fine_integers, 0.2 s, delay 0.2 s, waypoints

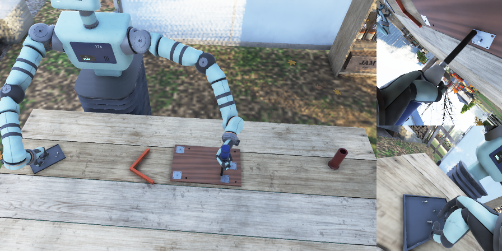R 534 -189 782, 0 0 -100, -98 18 0, 4, tips 15 27 90, 15 52 92, 5 36 62. L 590 638 907, 90 42 -9, -41 90 11, 0, tips 30 -55 85, 16 -29 60, 5 -28 60. Base. Camera 1201 517 1905, -63 -5 -77, -7 100 0
53385,-18880,78154,-20155,24082,7,428,1455,2699,9024,1514,5155,9189,537,3619,6244,58984,63775,90654,-2735,16571,4164,0,3032,-5492,8527,1632,-2940,6016,458,-2825,5975,0,0,0

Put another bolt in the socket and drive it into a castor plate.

53396,-18810,78231,-20126,23980,156,388,1456,2701,9104,1511,5160,9185,531,3630,6157,58984,63775,90254,-2617,16508,4225,0,2851,-6226,8086,1773,-3637,4226,395,-3726,4682,-1,-65,-1
